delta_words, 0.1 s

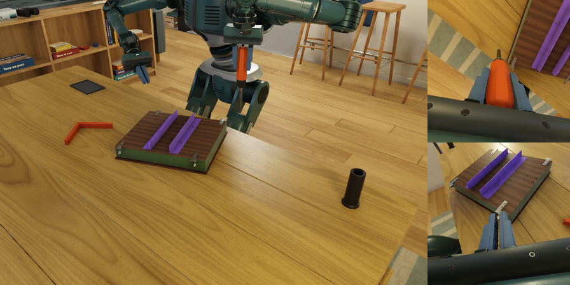R -259 514 1288, 42 51 -75, -87 0 -49, 5. L 88 378 1067, 0 100 0, -98 0 22, 30. Base. Camera 661, 0 52 85, 100 0 0

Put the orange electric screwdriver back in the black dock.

R right 1 open 3 L right 1 up 1 tipaway 0 close 29 B500532500
